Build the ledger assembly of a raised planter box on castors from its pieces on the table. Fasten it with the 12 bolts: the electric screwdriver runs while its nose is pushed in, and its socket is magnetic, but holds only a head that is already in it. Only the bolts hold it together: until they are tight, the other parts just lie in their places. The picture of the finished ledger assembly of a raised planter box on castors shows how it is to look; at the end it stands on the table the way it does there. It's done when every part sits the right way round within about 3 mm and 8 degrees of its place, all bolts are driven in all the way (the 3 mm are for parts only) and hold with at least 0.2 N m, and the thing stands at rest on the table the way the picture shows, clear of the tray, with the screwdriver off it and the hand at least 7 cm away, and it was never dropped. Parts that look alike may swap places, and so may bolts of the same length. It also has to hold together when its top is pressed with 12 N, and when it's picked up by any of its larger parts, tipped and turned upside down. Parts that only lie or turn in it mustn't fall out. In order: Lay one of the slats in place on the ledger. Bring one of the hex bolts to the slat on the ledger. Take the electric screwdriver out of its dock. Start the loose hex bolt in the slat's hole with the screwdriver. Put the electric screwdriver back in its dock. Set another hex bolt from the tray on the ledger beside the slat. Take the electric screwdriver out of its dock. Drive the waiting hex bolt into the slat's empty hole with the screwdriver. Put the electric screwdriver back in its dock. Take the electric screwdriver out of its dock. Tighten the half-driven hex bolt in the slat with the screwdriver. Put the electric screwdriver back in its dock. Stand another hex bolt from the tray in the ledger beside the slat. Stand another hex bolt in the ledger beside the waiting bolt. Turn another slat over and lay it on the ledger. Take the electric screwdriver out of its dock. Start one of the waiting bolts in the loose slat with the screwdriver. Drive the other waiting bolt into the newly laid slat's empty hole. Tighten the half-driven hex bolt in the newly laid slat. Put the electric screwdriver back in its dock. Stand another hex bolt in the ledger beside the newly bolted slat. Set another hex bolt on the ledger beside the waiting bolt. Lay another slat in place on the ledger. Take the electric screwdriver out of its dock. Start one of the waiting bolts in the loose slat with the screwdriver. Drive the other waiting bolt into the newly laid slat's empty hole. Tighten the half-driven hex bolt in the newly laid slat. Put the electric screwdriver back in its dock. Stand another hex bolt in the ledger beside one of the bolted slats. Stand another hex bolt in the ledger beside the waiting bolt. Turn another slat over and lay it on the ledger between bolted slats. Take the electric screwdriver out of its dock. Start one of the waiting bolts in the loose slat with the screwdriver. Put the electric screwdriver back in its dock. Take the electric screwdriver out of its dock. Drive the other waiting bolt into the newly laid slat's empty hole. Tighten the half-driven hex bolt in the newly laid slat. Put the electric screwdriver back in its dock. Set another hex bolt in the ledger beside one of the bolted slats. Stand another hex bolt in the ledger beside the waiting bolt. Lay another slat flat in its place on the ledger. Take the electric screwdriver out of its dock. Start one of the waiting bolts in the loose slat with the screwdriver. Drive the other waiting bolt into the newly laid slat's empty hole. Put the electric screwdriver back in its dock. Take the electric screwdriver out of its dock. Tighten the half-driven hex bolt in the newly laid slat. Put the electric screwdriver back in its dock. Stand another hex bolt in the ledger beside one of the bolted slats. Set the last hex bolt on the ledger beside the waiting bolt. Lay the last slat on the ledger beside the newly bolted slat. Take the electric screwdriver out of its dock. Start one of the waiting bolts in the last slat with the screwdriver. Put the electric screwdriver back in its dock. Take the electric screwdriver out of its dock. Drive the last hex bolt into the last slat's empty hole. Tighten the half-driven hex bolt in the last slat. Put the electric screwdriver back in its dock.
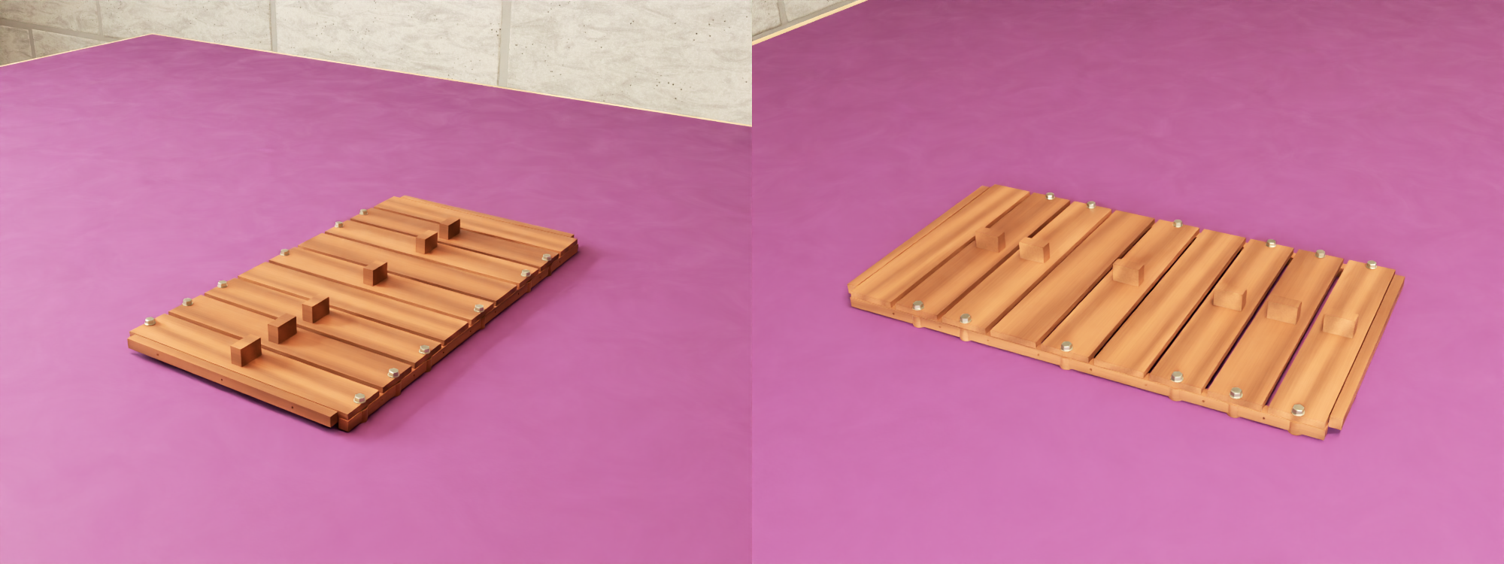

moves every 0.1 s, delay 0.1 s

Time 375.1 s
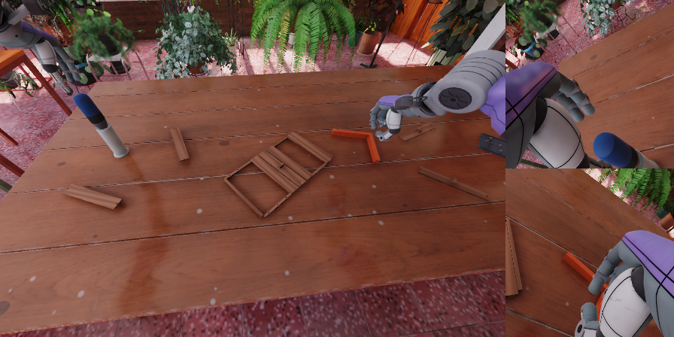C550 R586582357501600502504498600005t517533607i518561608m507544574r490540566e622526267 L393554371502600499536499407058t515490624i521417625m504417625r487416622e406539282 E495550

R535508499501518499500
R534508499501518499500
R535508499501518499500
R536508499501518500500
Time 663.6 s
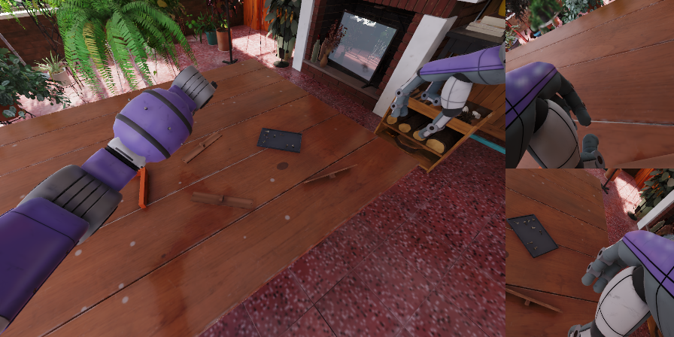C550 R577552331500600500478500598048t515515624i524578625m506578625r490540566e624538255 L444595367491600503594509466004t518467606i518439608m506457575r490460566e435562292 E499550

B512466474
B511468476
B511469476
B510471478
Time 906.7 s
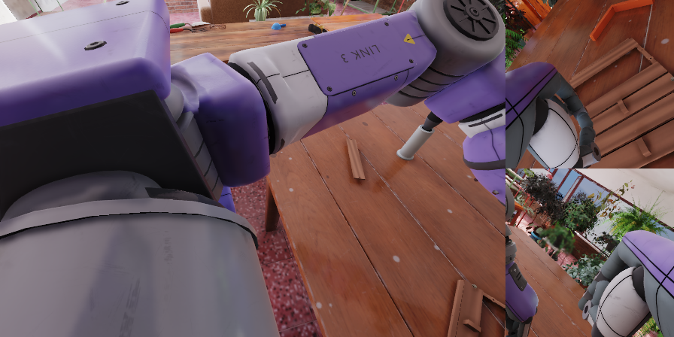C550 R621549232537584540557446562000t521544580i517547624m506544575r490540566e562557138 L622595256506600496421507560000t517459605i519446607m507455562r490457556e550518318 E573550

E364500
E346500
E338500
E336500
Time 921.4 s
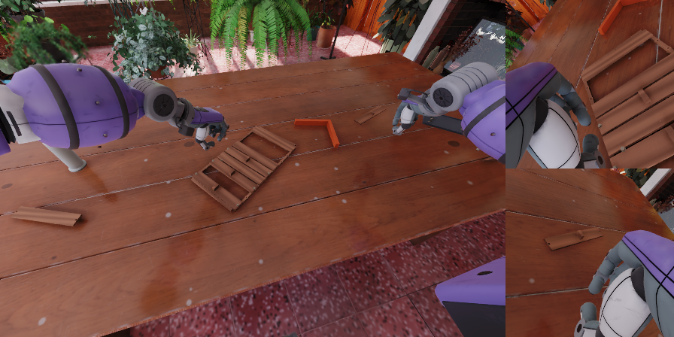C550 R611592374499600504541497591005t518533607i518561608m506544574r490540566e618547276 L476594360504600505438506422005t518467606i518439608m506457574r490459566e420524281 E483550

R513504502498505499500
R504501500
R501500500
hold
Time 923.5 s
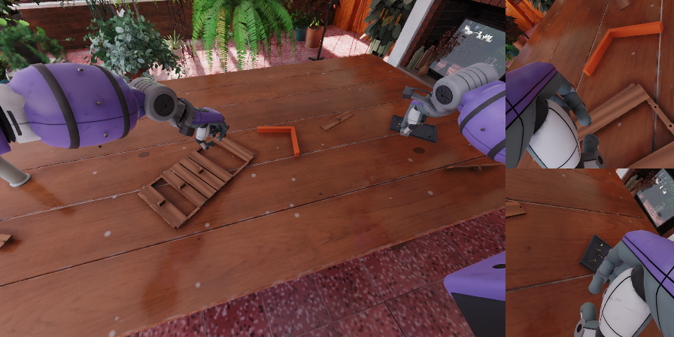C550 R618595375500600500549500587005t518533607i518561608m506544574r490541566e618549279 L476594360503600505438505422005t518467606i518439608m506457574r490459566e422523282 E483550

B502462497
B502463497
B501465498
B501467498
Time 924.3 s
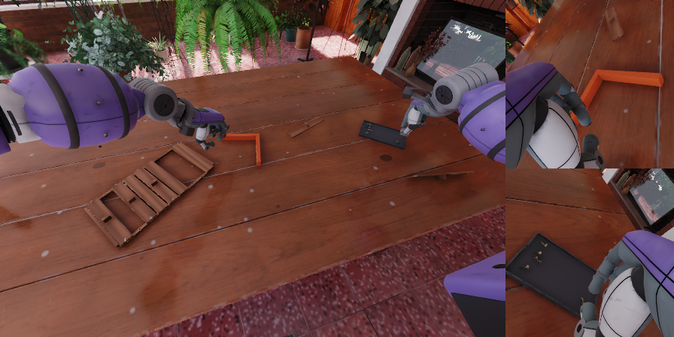C550 R618595375500600500549500587005t518533607i518561608m506544574r490541566e616549278 L476594360503600505438505422005t518467606i518439608m506457574r490459566e420523281 E483550

B501481498
B500485499
B500489499
B500494500
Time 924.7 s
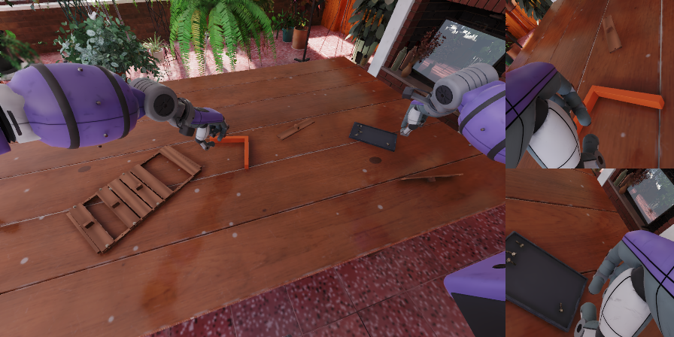C550 R618595375500600500549500587005t518533607i518561608m506544574r490541566e616549278 L476594360503600504438505422005t518467606i518439608m506457574r490459566e420523281 E483550

hold
hold
hold
hold
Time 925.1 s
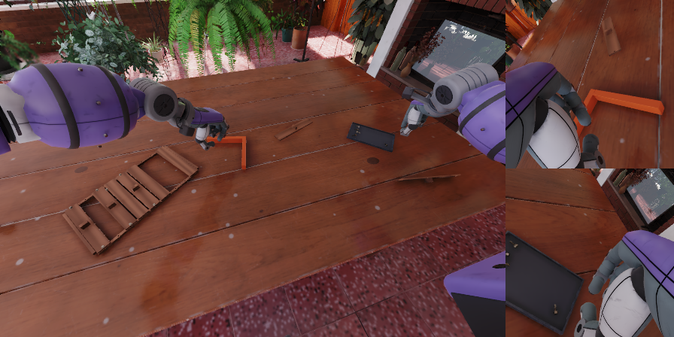C550 R618595375500600500549500587005t518533607i518561608m506544574r490541566e616549278 L476594360503600505438506422005t518467606i518439608m506457574r490459566e420523282 E483550

hold
hold
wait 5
R500499500
R500496500
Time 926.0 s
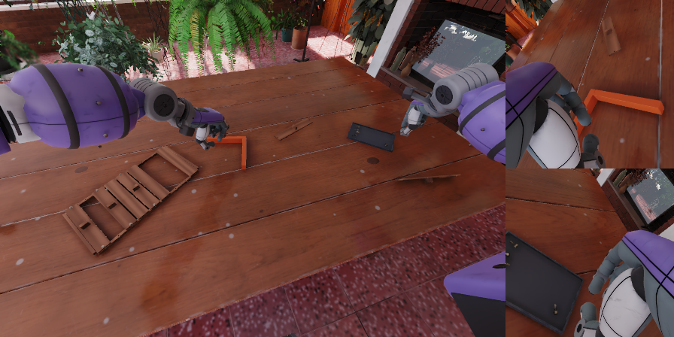C550 R618595375500600500549500587005t518533607i518561608m506544574r490541566e616549278 L476594360503600505438506422005t518467606i518439608m506457574r490459566e420523282 E483550

R502503501
R504523501
R504536500
R504533500
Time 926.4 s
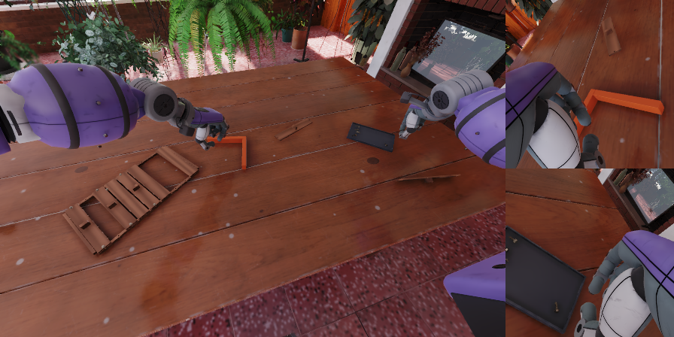C550 R619598375500600500549500587005t518533607i518561608m506544574r490541566e616550279 L476594360503600505438506422005t518467606i518439608m506457574r490459566e420523282 E483550

R503520500
R501509500
hold
R500500500
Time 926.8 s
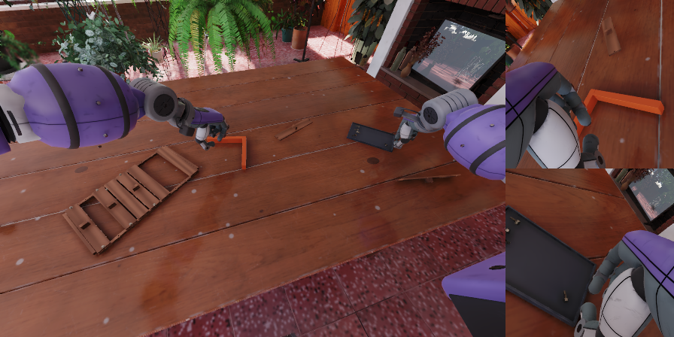C550 R620608375500600500549500587005t518533607i518561608m506544574r490540566e614554278 L476594360503600505438506422005t518467606i518439608m506457574r490459566e420523282 E483550

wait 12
R499501500t500501499i500498499
R499503500t500504498i500496498m500500499r500500499
R498504501t500508496i501493496m500500497r500500497
R498505501t501512494i502489494
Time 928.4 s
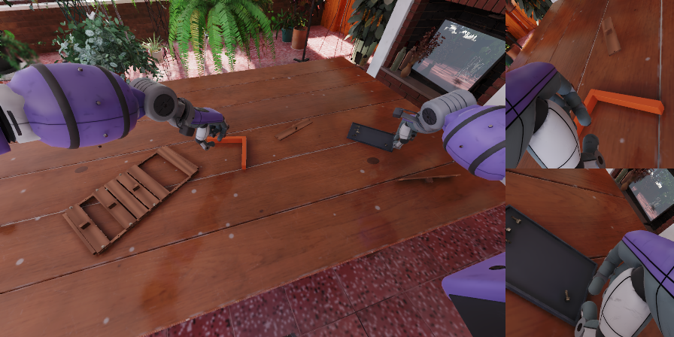C550 R620608375500600500549500587003t518534606i518560607m506544574r490541566e614555278 L476594360503600505438506422005t518467606i518439608m506457574r490459566e420523282 E483550

R498504501t501512494i502489494m500500497r500500497
R498504501t502513493i502489494m500500497r500500497
R498504501t502511494i502490496m500500497
R498504500t503515491i503486493m500500497r500500497
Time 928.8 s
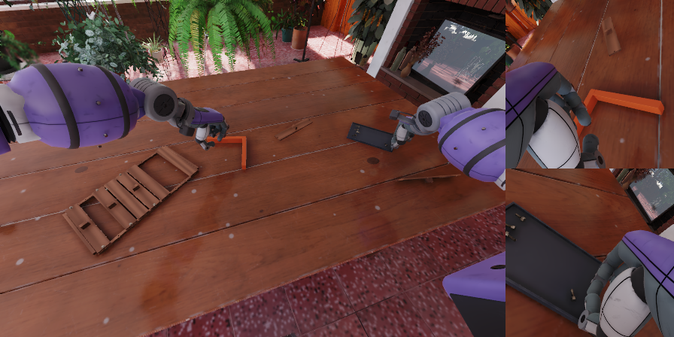C550 R619610376500600500549500587000t518542603i520553604m507544569r490541561e613556279 L476594360503600505438506422005t518467606i518439608m506457574r490459566e420523282 E483550

R499503500t503517489i503484491m500500497r500501497
R500504500500499500500t503518487i504484489m500500497
R500505500t503519487i504483489m500500497r500501498
R500505500t503520486i504483488r500501498
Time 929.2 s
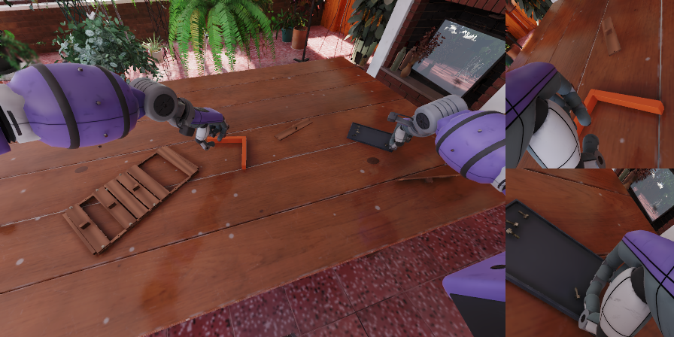C550 R619612376500600500548500588000t518542605i519552606m507544565r490542558e612557279 L476594360503600505438506422005t518467606i518439608m506457574r490459566e420523282 E483550

R500504500m500501498
Ri504482487r500501499
Rt503520485
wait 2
R499500500i504481486
R498500501
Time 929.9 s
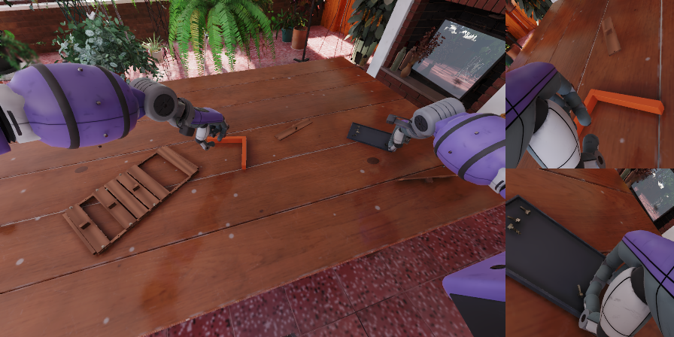C550 R619613376500600500548500588000t518542606i519552607m507545563r490543556e612557279 L476594360503600505438506422005t518467606i518439608m506457574r490459566e420523282 E483550

R496500502
R495500503t503521484
R495500503
R495501505
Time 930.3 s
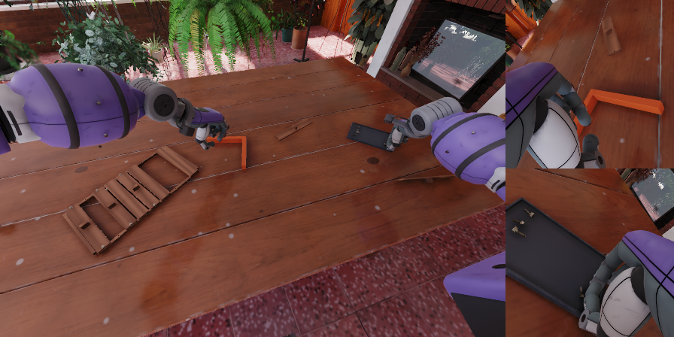C550 R617613376500600500548500588000t518542606i519552607m507545563r490543556e611558280 L476594360503600505438506422005t518467606i518439608m506457574r490459566e420523282 E483550

R494501506t504521484
R494500507
R495500506
R495501507
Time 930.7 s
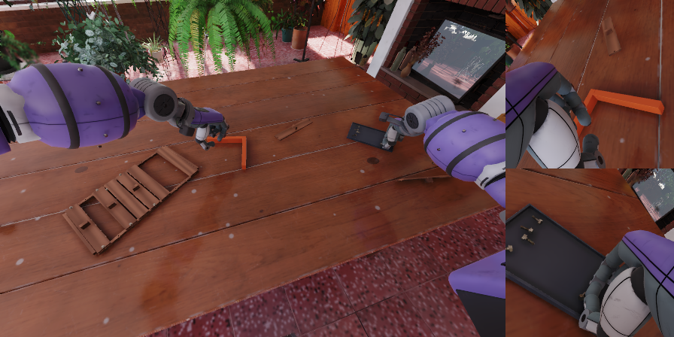C550 R615613378500600500548500588000t518543606i519552607m507545563r490543556e609559282 L476594360503600505438506422005t518467606i518439608m506457574r490459566e420523282 E483550

R495502507
R494502508
R494502507
R494502506
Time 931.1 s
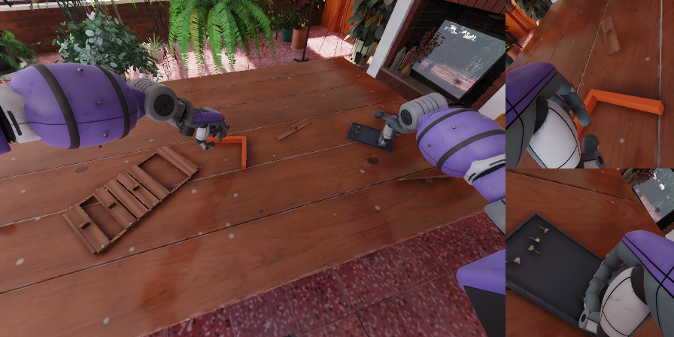C550 R613613382500600500548500588000t518543606i519552607m507545563r490543556e606560285 L476594360503600505438506422005t518467606i518439608m506457574r490459566e420523282 E483550

R494501506
R493502506
R494502506
R494502506
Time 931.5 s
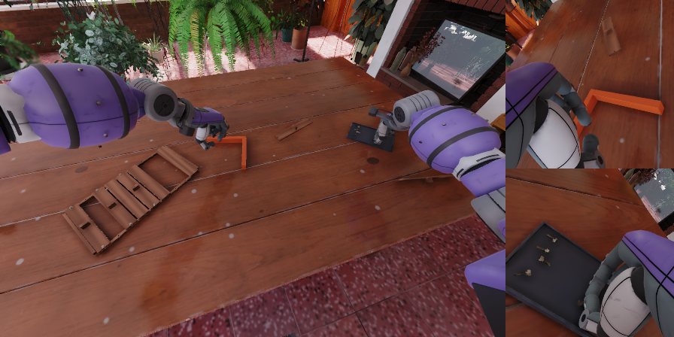C550 R610613385500600500548500588000t518543606i519552607m507545563r490543556e603561288 L476594360503600505438506422005t518467606i518439608m506457574r490459566e420523282 E483550

R494502506
R494502506
R494500507
R495499506
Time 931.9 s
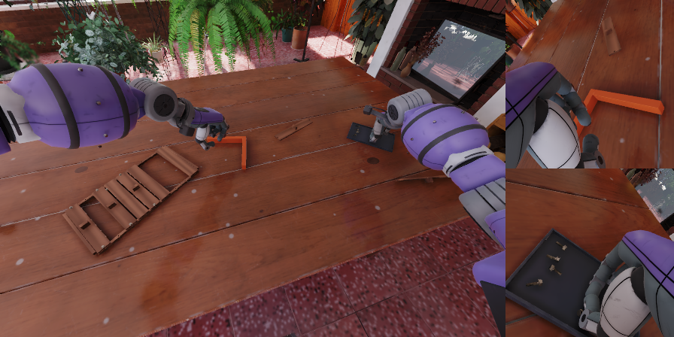C550 R607614387500600500548500588000t518543606i519552607m507545563r490543556e600562290 L476594360503600505438506422005t518467606i518439608m506457574r490459566e420523282 E483550

R497497504t503520486i504482487m500501499r500501499
R500493502t503519486i504483487
R504490498t503520485i504482486m500500499
R511485494t503514490i503487491m500499502r500499502
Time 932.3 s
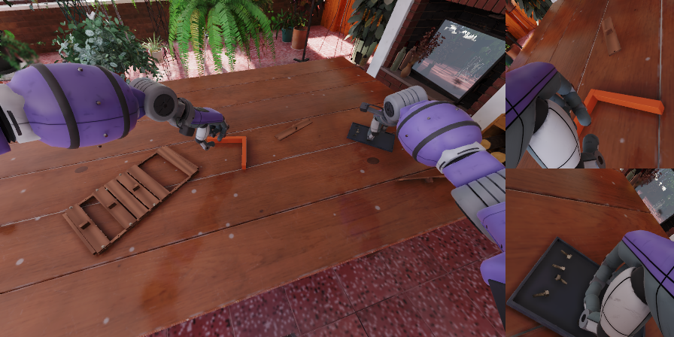C550 R606613389500600500548500588000t518543606i519552607m507546562r490544555e599561292 L476594360503600505438506422005t518467606i518439608m506457574r490459566e420523282 E483550

R517482491t501505496i501495497m500499506r500499505
R518481491t500492500i499508500m500499508r500498507
R515485492t500490501i499509501
R508491495t500492501r500499505
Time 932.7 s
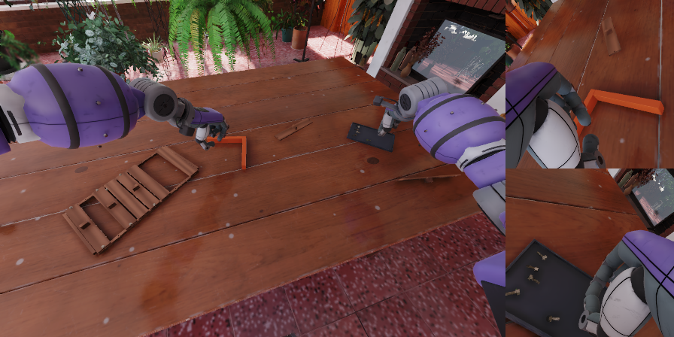C550 R612605386500600500548499588000t518541606i519553607m507544567r490542560e604558289 L476594360503600505438506422005t518467606i518439608m506457574r490459566e420523282 E483550

R503497498m500500502r500499504
Rm499500502r500499503
Rt500499500m499499504
hold
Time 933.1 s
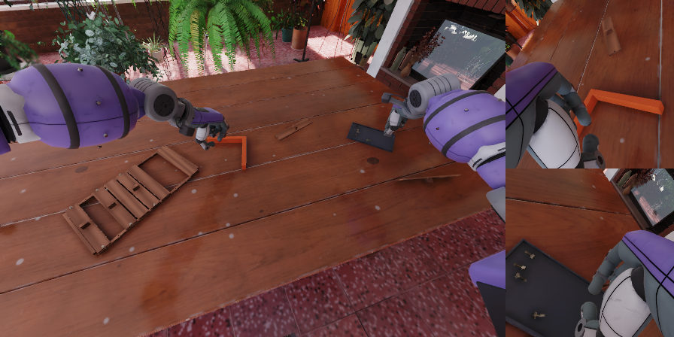C550 R614603385500600500548500588004t517533607i518561608m506544571r490541566e606557288 L476594360503600505438506422005t518467606i518439608m506457574r490459566e420523282 E483550

Rm500500502
hold
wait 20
R499497500
R497492501
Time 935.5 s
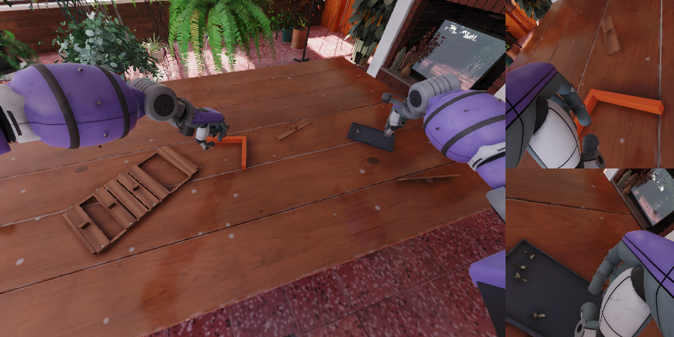C550 R614603385500600500548500588004t517533607i518561608m506543574r490540566e606557288 L476594360503600505438506422005t518467606i518439608m506457574r490459566e420523282 E483550

R489495501500501500500
R477507501
R473516501
R478516501
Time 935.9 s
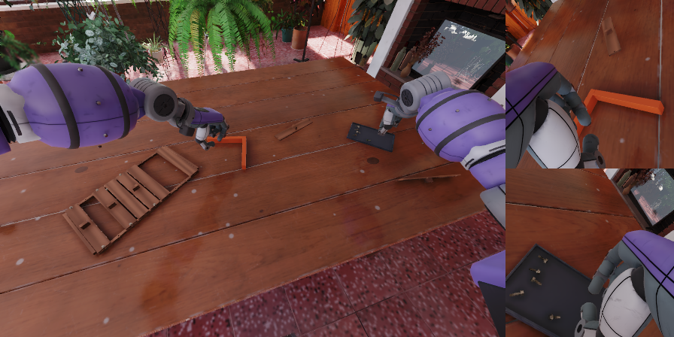C550 R608604385500600500549500587004t517533607i518561608m506543574r490540566e605558288 L476594360503600505438506422005t518467606i518439608m506457574r490459566e420523282 E483550

R487510501
hold
hold
R500500500
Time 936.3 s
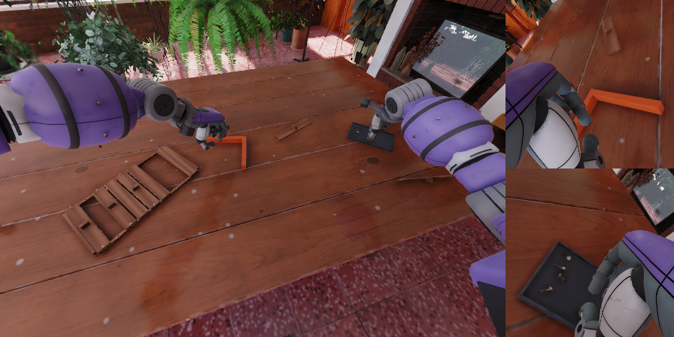C550 R603607385500600500549500587004t517533607i518561608m506543574r490540566e602561289 L476594360503600505438506422005t518467606i518439608m506457574r490459566e420523282 E483550

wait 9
Rt500502500i500498500
R499501501t500502499i500497499
R499503501t501505498i501495498m500500498r500500498
R498505501t501508496i501492496m500500497r500500497
R499505501t501510495i502491495m500500497r500500497
R499505502t501512494i502490494m500500497r500500497
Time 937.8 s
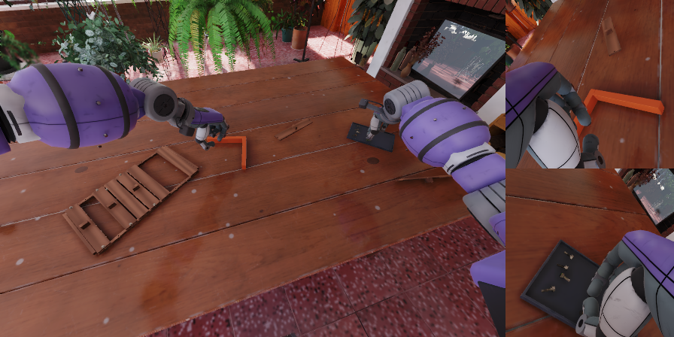C550 R602609386500600500549500587000t518539604i519554605m506543572r490541564e601561289 L476594360503600505438506422005t518467606i518439608m506457574r490459566e420523282 E483550

R498504502i502492496m500500497r500500497
R498504501t502512493i502490494m500500497r500500497
R498504501t502517489i503485491m500500497r500500497
R499505501t503518488i504484490m500500497r500501497
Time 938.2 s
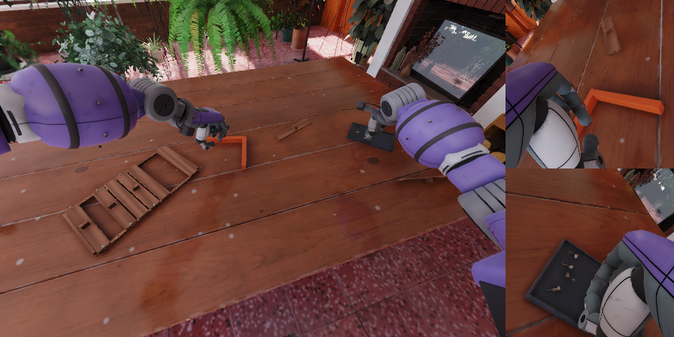C550 R602610386500600500549500587000t518542604i519552605m506544568r490541560e600562290 L476594360503600505438506422005t518467606i518439608m506457574r490459566e420523282 E483550

R500505501m500500497
R500505500t503519487i504483488m500500497r500501498
R499505500i504482488m500501498r500501498
R499504500t503520486m500501498
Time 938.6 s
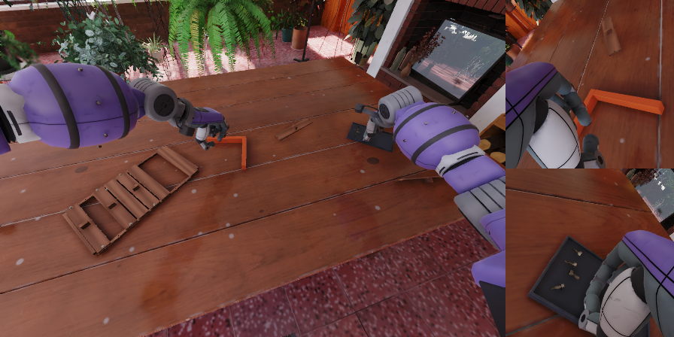C550 R602613387500600500549500587000t518542605i519552606m506544564r490542557e599563290 L476594360503600505438506422005t518467606i518439608m506457574r490459566e420523282 E483550

Ri504482487m500501499r500501499
Ri504482486
Rt503521485i504481486
hold
R502500500
R503499499t504521484e504496500
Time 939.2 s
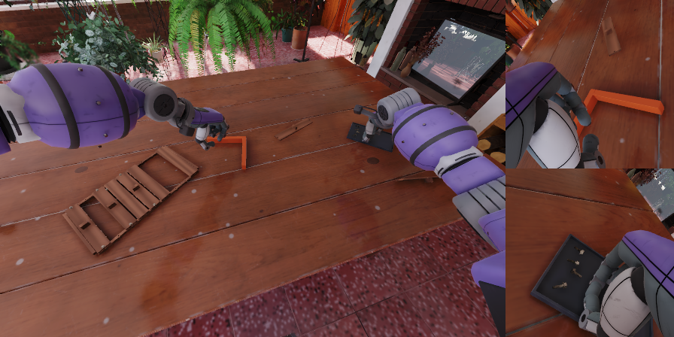C550 R601613387500600500549500587000t518543606i519552607m506545563r490543556e599563290 L476594360503600505438506422005t518467606i518439608m506457574r490459566e420523282 E483550

R504500498
R505500499
R506501501
R507501503
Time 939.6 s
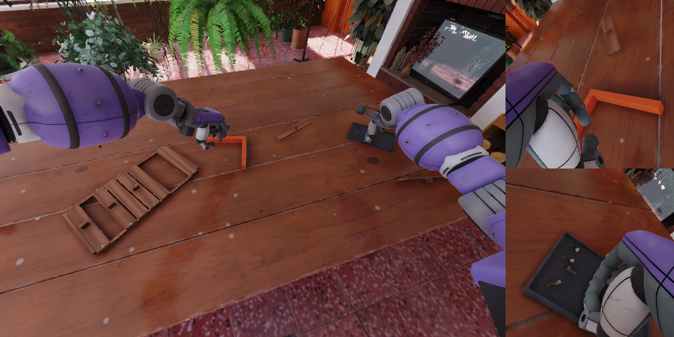C550 R603613386500600500549500587000t518543606i519552607m506545563r490543556e600562290 L476594360503600505438506422005t518467606i518439608m506457574r490459566e420523282 E483550

R508501503
R509501502
R509500501
R509500501
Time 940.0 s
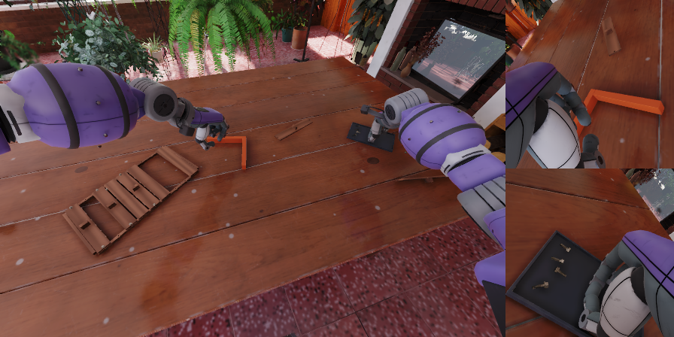C550 R607614387500600500549500587000t518543606i519552607m506545563r490543556e600562290 L476594360503600505438506422005t518467606i518439608m506457574r490459566e420523282 E483550

R508499501
R507497500
R505494500t503518487i504483488m500501498r500501499
R505492499t503520485i504481486m500501499
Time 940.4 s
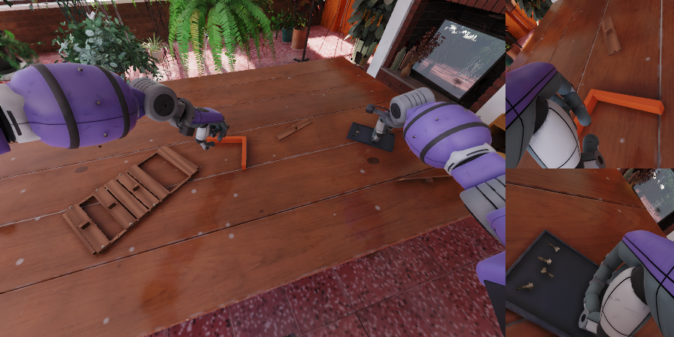C550 R610613387500600500549500587000t518543606i519552607m506545563r490543556e601561291 L476594360503600505438506422005t518467606i518439608m506457574r490459566e420523282 E483550

R508488496t503518487i504483488m500500501r500500501
R516483491t502509493i502492494m500499505r500498505
R520482489t500498498i500502499m500499506r500498507
R518483491t500490502i499509501m500499506r500498509
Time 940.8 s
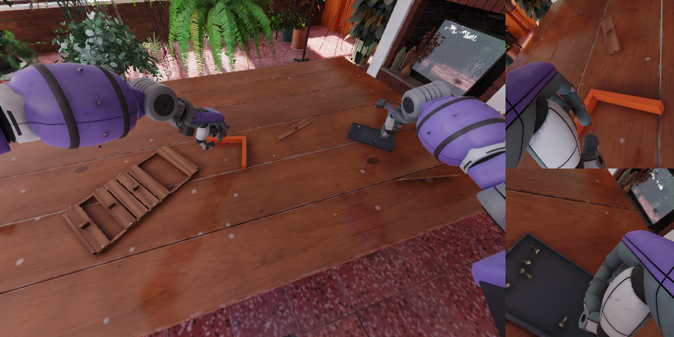C550 R615607385500600500549500587000t518542606i519552607m506545565r490542558e604558289 L476594360503600505438506422005t518467606i518439608m506457574r490459566e420523282 E483550

R511489494499499500500t500491502i499509501r500498507
R505495497t500493501r500499504
Rm500500502
Rm500500502
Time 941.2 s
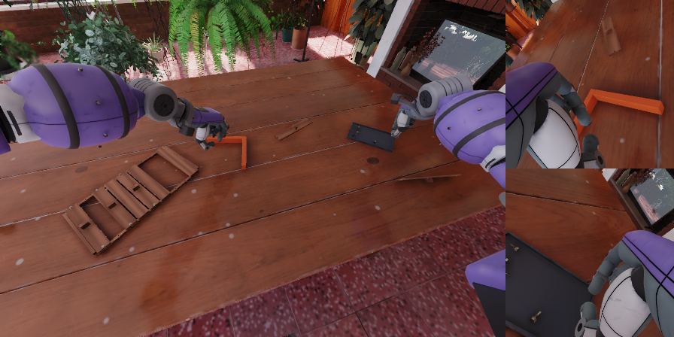C550 R619603383500600500548500588004t518534607i518560608m506544569r490540566e608555286 L476594360503600505438506422005t518467606i518439608m506457574r490459566e420523282 E483550

Rm500500502
Rm500500502
Rm500500502
Rm500500502
Rm500500502
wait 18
R500499500
R498493499
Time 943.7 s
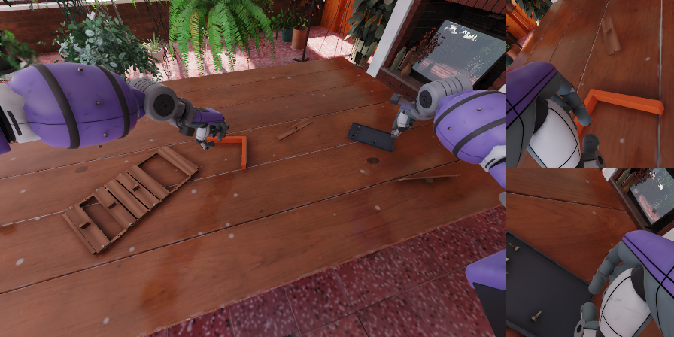C550 R619603383500600500548500588005t518532606i518561608m506544574r490540566e608555286 L476594360503600505438506422005t518467606i518439608m506457574r490459566e420523282 E483550

R496487497500498500500
R489489490501492500500
R482494483501486500500
R478498480501483500500
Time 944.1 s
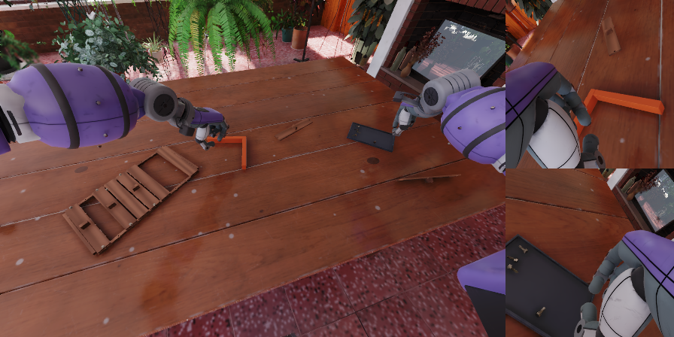C550 R616599380501600501541499591005t518532606i518561608m506544574r490540566e611554283 L476594360503600505438506422005t518467606i518439608m506457574r490459566e420523282 E483550

R476498479501482501500
R476498479501482501500e518478480
R476497480501482501500
R476497482501482501500
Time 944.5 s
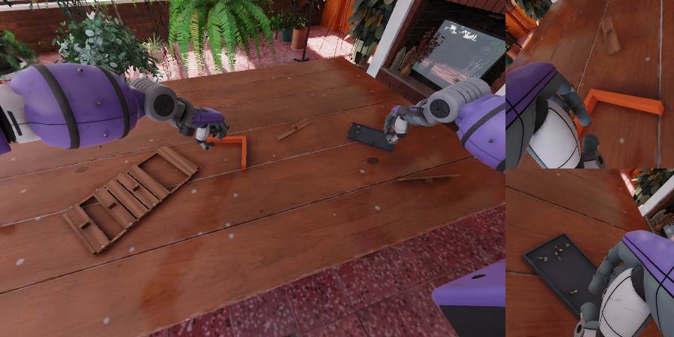C550 R607598372501600502520498598005t518532606i518561608m506544574r490540566e619547274 L476594360503600504438506422005t518467606i518439608m506457574r490459566e420523282 E483550

R478498485500482501500
R479498489501482501500
R480497492501482501500
R482497496501483501500
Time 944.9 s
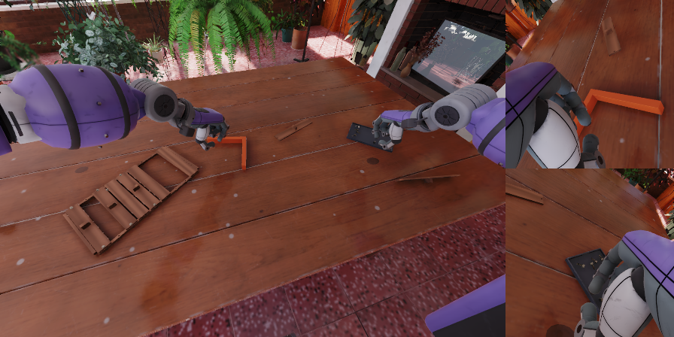C550 R596597365499600504489496599005t518532606i518561608m506544574r490540566e623539270 L476595360503600505438506422005t518467606i518439608m506457574r490459566e420524282 E483550

R484497500501483501500
R486498503501482501500
R487498506501482501500
R487499509501483500500
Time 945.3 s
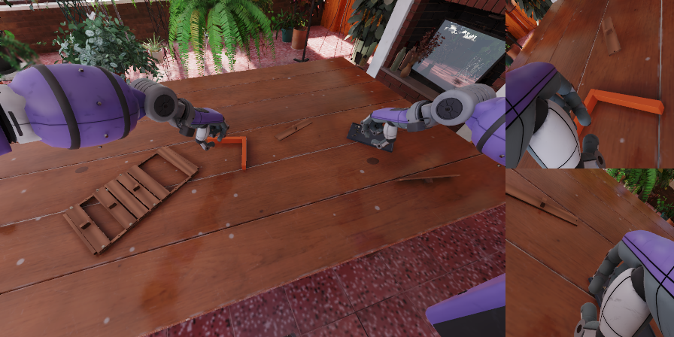C550 R590596365497600505467494594005t518532606i518561608m506544574r490540566e623539271 L476595360503600505438506422005t518467606i518439608m506457574r490459566e420524282 E483550

R488498512501482500500
R489498514501482500500
R489498515501483500500
R489498516501483500500
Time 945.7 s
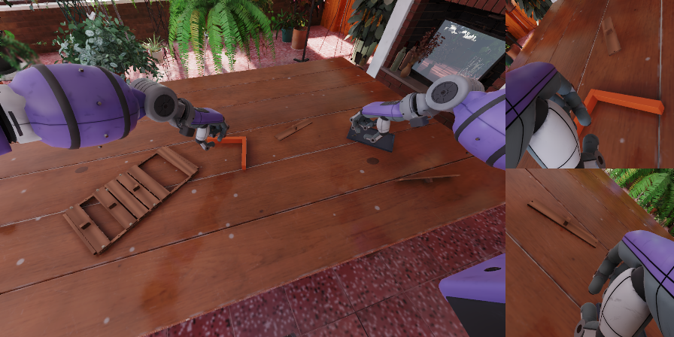C550 R584596371495600506441493581005t518532606i518561608m506544574r490540566e617549277 L476595360503600505438506422005t518467606i518439608m506457574r490459566e420524282 E483550

R491498515501484500500
R493498512501487500500
R495498509501491500500
R497499505501495500500
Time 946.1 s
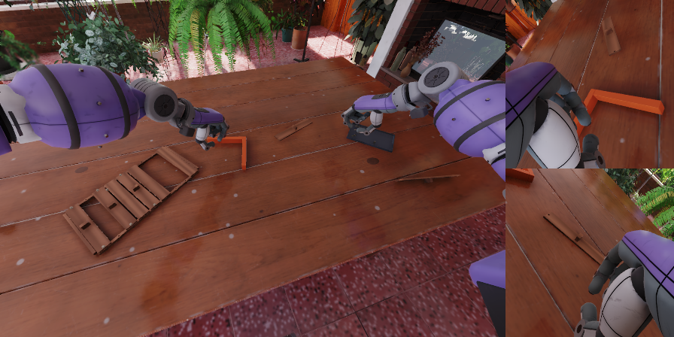C550 R581595376494600506426492567005t518532606i518561608m506544574r490540566e608554287 L476595360503600505438506422005t518467606i518439608m506457574r490459566e420523282 E483550

R499500502
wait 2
R500500500
B500498500
B500493500
